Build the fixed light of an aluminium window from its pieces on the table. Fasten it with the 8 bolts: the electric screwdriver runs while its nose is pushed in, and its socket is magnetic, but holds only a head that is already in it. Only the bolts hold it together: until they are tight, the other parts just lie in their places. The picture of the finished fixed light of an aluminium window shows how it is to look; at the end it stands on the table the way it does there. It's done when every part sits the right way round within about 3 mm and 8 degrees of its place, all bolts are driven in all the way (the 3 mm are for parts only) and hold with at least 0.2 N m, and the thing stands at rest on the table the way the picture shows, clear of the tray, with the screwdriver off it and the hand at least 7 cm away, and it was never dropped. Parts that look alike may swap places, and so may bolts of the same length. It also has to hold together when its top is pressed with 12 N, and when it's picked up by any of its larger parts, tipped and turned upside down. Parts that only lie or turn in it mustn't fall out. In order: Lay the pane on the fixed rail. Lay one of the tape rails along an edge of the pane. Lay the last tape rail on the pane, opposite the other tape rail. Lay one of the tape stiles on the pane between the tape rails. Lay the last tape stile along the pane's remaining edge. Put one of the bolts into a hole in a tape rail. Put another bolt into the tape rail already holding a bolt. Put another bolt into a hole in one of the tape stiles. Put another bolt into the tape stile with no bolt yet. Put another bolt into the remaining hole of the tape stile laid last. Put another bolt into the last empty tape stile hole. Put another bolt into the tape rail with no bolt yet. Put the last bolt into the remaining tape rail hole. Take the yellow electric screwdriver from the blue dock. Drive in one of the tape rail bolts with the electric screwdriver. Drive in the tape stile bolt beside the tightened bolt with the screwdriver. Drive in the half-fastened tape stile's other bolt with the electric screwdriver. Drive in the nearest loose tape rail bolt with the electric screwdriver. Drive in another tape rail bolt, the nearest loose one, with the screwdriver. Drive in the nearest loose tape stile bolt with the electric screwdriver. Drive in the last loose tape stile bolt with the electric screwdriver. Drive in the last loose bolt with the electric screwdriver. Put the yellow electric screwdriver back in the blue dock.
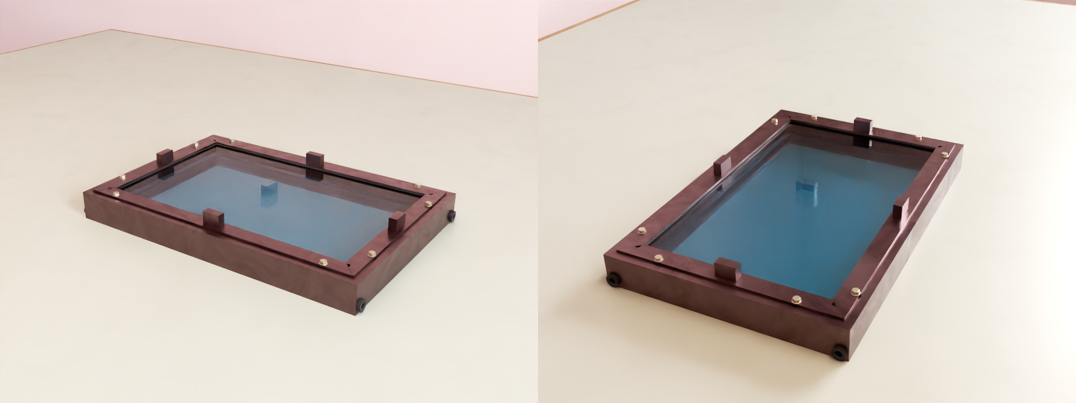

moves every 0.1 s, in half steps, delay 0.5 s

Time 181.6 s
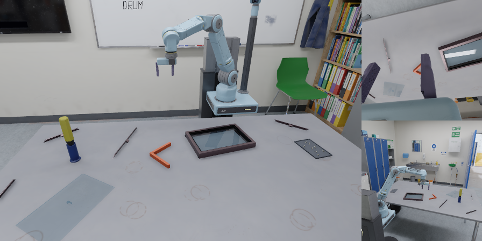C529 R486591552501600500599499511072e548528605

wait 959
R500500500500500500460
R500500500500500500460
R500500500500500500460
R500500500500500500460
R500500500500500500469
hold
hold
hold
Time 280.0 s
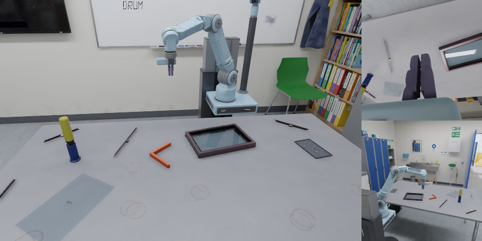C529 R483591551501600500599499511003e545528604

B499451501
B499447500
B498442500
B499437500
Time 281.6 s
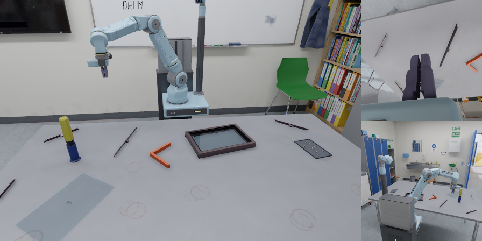C529 R388591542501600500599499512003e449528595

B498451500
B499456500
B499462500
B499469500
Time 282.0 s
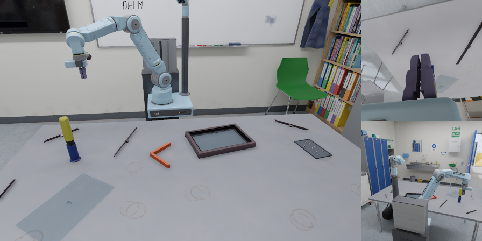C529 R359591539501600500599499512003e422528593

B500475500
B499482500
B499489500
B500495500
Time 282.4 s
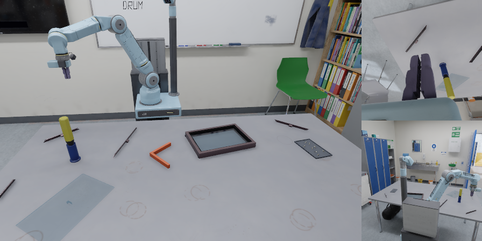C529 R342592538501600500599499512003e403528591

hold
hold
hold
hold
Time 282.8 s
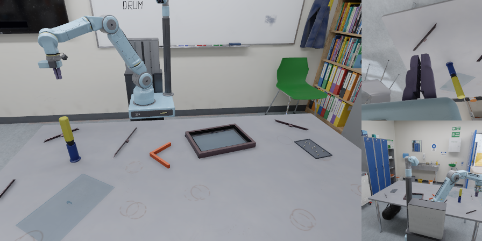C529 R333591537501600500599499512003e394528590

hold
hold
hold
hold
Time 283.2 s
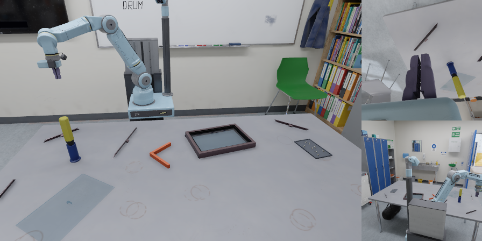C529 R333591537501600500599499512003e394528590

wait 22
R505502502500498500500
R520506507503490501500
R538512511505482502500
R558520506507472502500
R571528494510464503500
R571534473512460504500
R568536453512458504500
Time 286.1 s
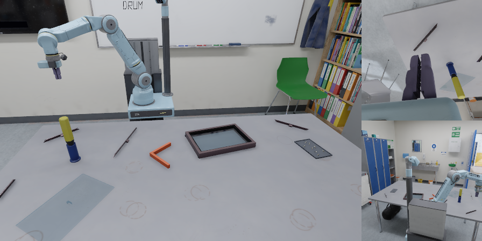C529 R336592538500600501599500517003e395527591

R565536441510458505500
R566536436509458507500
R562536433509460507500
R556538429509460507500
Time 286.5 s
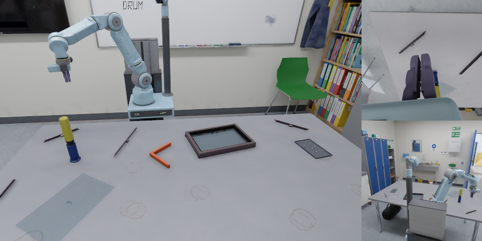C529 R349598536497600507592500539003e402524592

R554538428507460508500
R555538425505460509500
R552536424505460509500
R554538422506458510500
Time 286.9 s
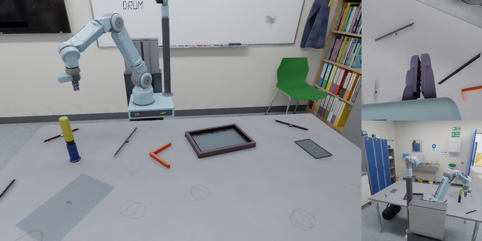C529 R363606523489599513575500566003e404527584

R552538424504458511500
R555538425504458509500
R554536428502460510500
R555536425501460513500
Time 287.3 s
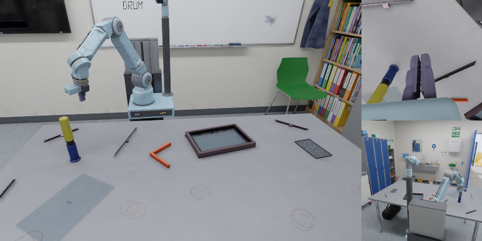C529 R375614506479597513551499586003e406532572

R554536428501462513500
R550534429500462511500
R546534425500460511500
R547534420500460511500e518546452
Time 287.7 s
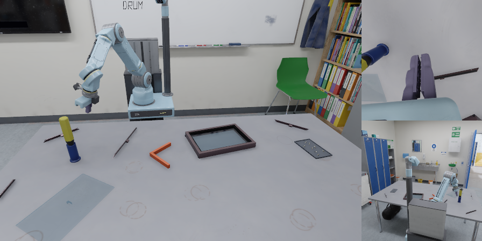C529 R388623488467594507519500598003e410539560

R547534416498458511500
R547532416495458510500
R547530416495460510500
R545530416495460510500
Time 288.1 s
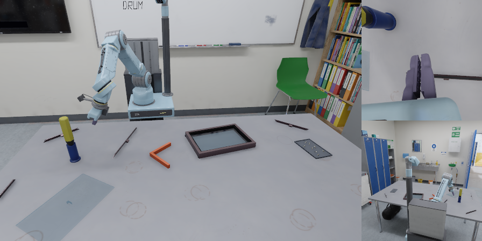C529 R398630474459591498493500600003e416547549

R544532415494458511500
R543532415493458509500
R542530413492458507500
R542530407490458508500
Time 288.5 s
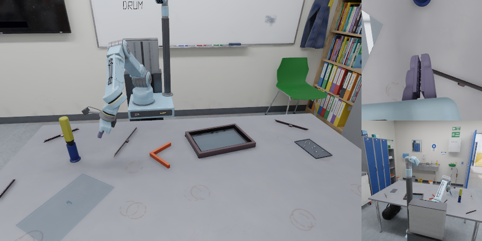C529 R408637456455588483463499593003e421558538

R539528406490460508500
R539528406490460508500
R534528414490462506500
R529526420491466504500
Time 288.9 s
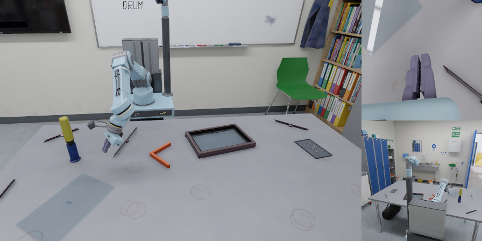C529 R418644437457583465436500577003e426571530

R523520436493472503500
R518516452493478503500
R508510471494486502500
R501504487
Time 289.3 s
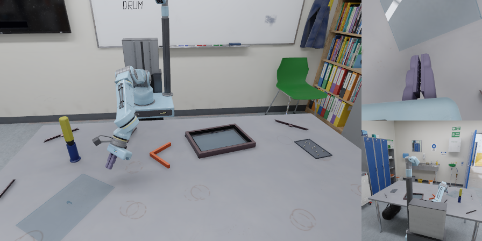C529 R427651417466578448416500554003e431590522

hold
hold
hold
hold
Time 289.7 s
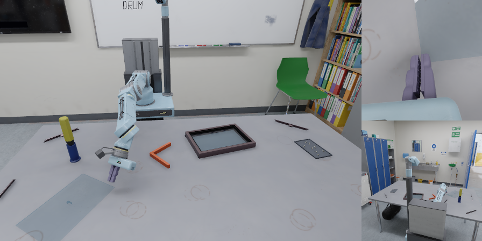C529 R431654407474575439408500540003e435608519

hold
hold
hold
hold
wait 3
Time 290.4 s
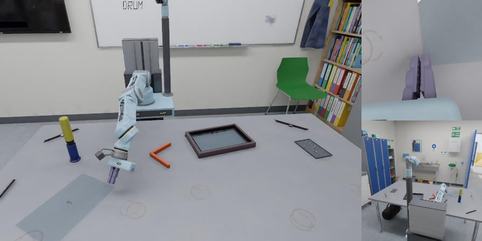C529 R431654406474575439408500540003e436610518

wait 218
R500504500
R500514500
R497522499
R497526499
R499526498
R500520500
R500514500
R498508501
R500508500
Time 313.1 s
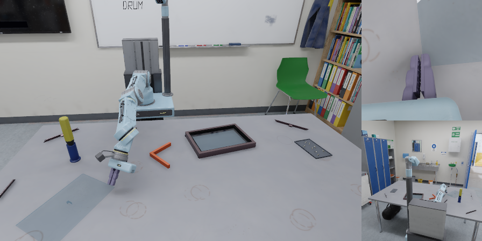C529 R430657406474575439408500540003e436613518

hold
hold
hold
hold
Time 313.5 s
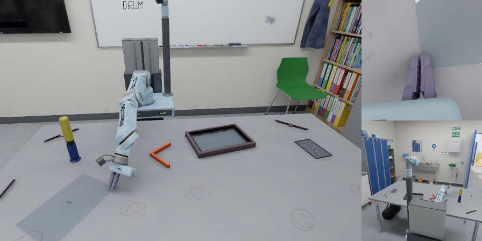C529 R430661406474575439408500540003e436616518

hold
R500504500
hold
R500506500
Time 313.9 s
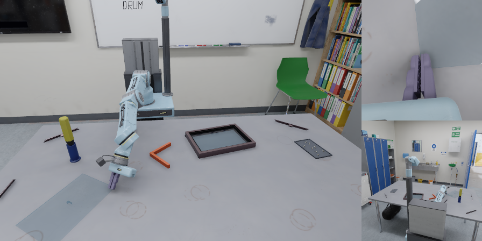C529 R430661406474575439408500540002e436616518

hold
hold
hold
hold
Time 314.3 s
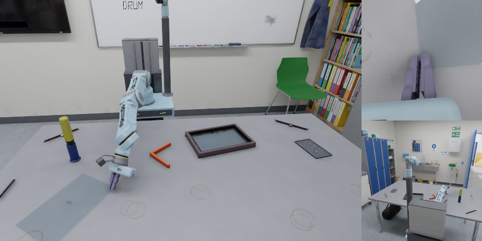C529 R430661406474575439408500540003e436616518

hold
hold
R500504500500500500497
R500506500
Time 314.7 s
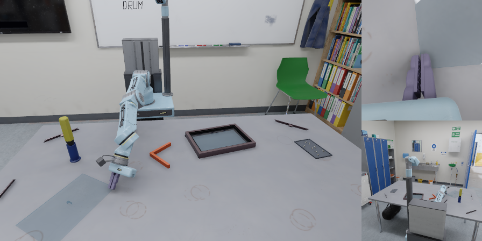C529 R430661406474575439408500540003e436616518

R500504500
hold
hold
hold
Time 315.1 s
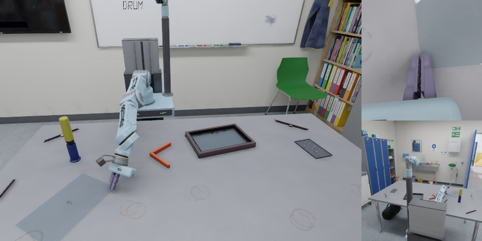C529 R430661406474575439408500540002e436616518

hold
hold
hold
hold
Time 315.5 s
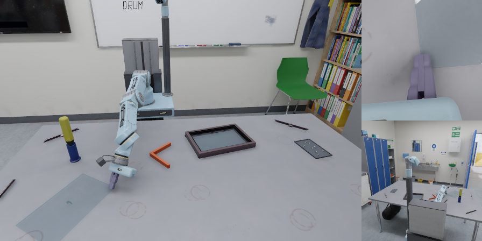C529 R430661406474574439408500540000e436616518

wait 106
R499504503
hold
R500506504502500499503
R501506504
R503504507502500499497
R503506507
R500500500500500500500
hold
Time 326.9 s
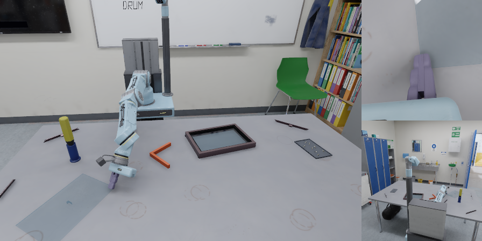C529 R430661406474574438408500540000e435614518

R499500498500500500506
R500500500
hold
hold
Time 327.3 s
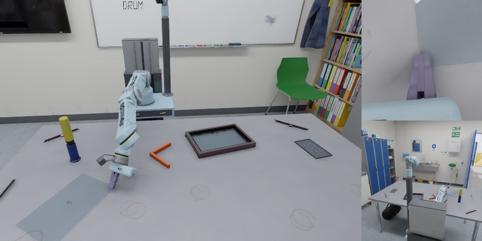C529 R430661407474574439408500540000e434611518

hold
hold
hold
hold
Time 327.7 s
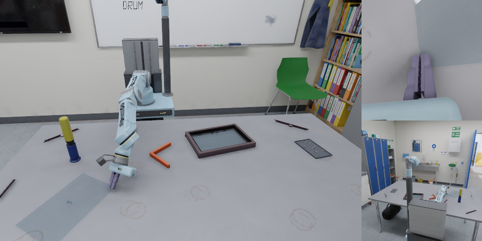C529 R430661407474574438408500540002e434612518

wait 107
R500502500
R500504500
R501508502
R501510502
R501512504
R501514504
R502514506
R502512506
R503512507
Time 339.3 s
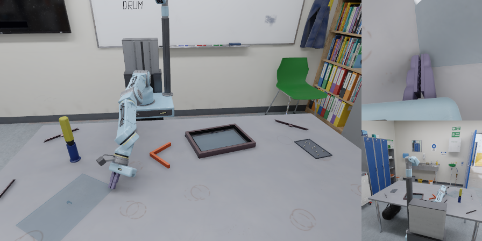C529 R430661407474574438408501540002e434611518

R504510509
R503510514
R505510518
R502510523
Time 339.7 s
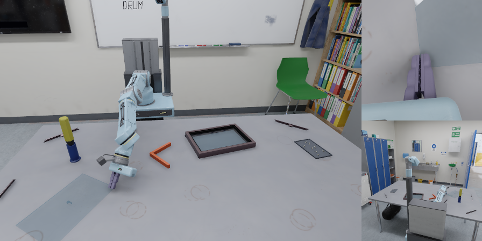C529 R430661407474573437408501540002e434610518

R503508529
R504508537
R503510542
R503510546504502499500
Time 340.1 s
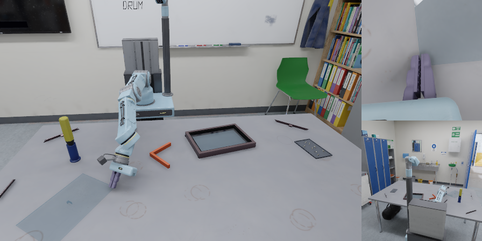C529 R431661408474573437408501540002e433605519

R501510549
R502510551
R503510548
R503510548
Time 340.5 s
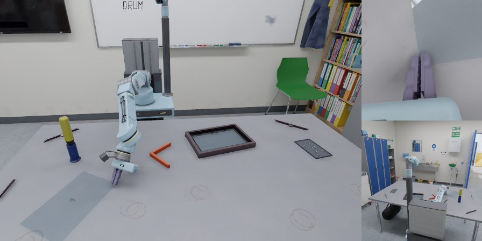C529 R431661415474573437408501540002e431593521

R504510550
R503508548
R503508546
R503508546
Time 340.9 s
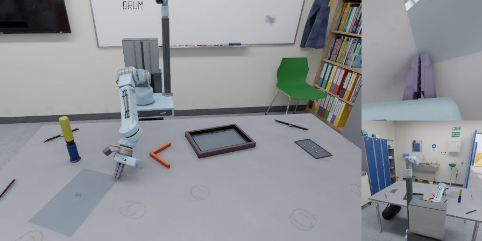C529 R432661424473574438408501540002e432581525

R503508546
R502508540
R501508532
R502508521
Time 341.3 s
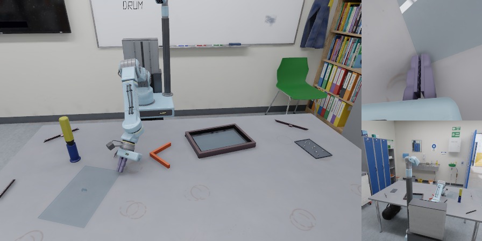C529 R432661434473574438408501540002e436573529

hold
hold
hold
hold
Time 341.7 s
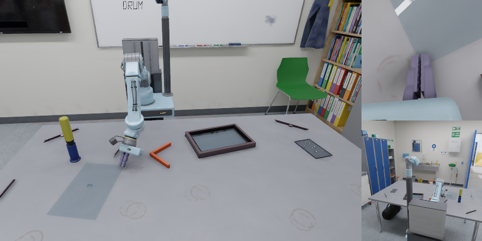C529 R433661441473574438408501540002e439568532

Re604514509
hold
hold
hold
hold
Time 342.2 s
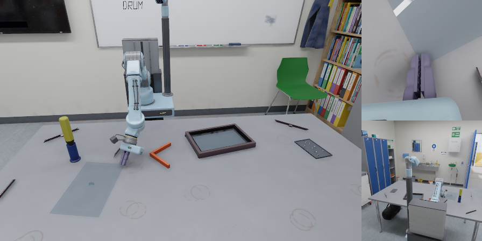C529 R433661442473574438409501540002e440567532

hold
hold
hold
hold
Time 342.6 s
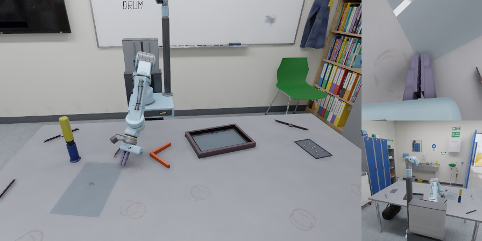C529 R433661442473574438409501540002e453569534

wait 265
R501508502502500499510
R501504502
R500498500
R499490498
R497482499
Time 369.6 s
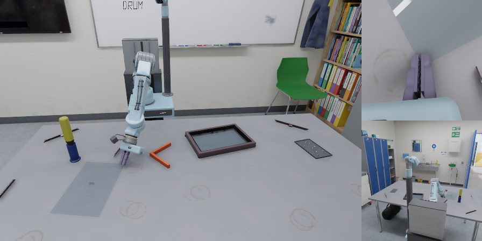C529 R433661442473574438409501541002e453569534

R497480499
R499484498500498500500
R496486495
R488486490500496500518
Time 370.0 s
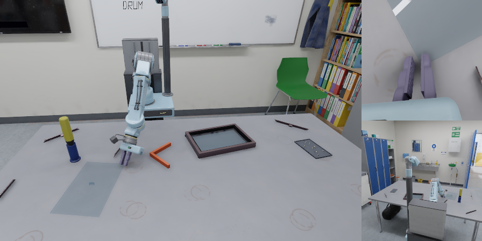C529 R433661442473575439409500541012e451568534

R472480477498488501500
R454474464496482501500
R437474451494478500500
R427476444494474500500
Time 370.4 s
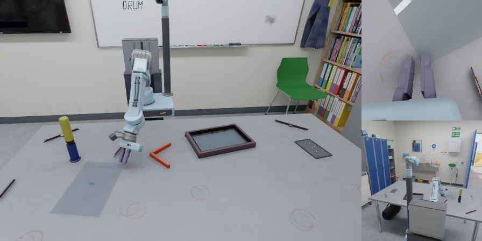C529 R432656441474575439408500539012e448565534

R432476445494474502500
R438474449492478501500
R453482460494482500500
R469490475496488501500
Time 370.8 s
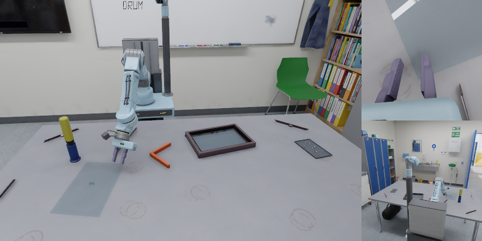C529 R421651433482572433403501526030e434565533

R487494488
R497498497497498499500
hold
R500500500500500500500
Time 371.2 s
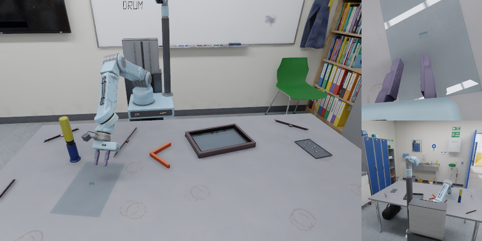C529 R409647423492569428401500511030e410572531

hold
R500500500
hold
hold
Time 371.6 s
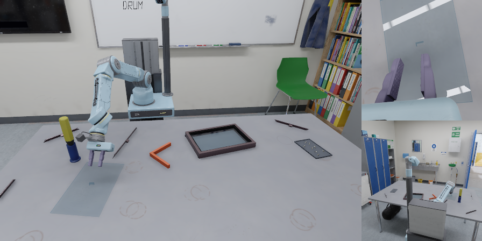C529 R408646422493568427400501510030e407574532

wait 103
R498506494
R498514488
R495524476
R495536465
R494540462498498501500
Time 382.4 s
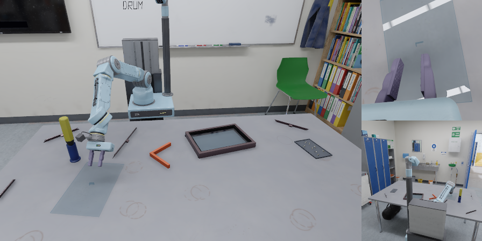C529 R408646422493569428400500510030e407574531

R496538467
R496530478
R501528487
R502522495
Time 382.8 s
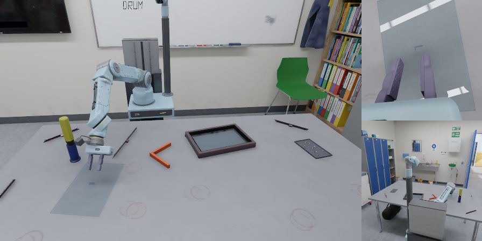C529 R407653416493569428400500509030e405582528

R501514497
R499506498
hold
R500500500500500500470
